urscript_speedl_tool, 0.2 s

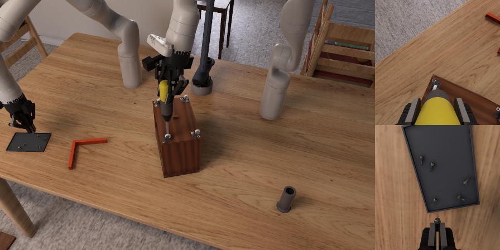R -581 860 830, 12 99 -7, 24 4 97, 2. L -60 594 713, -26 95 -18, -59 -1 81, 37. Camera 967, 0 71 70, 100 -1 0

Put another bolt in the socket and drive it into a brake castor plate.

speedl(in_tool([-0.195, 0.016, -0.044, 0.12, -0.24, -1.12]), a=5) # right
rq_move(255) # right
speedl(in_tool([0.000, 0.000, 0.000, 0.00, 0.00, 0.00]), a=5) # left
rq_move(179) # left
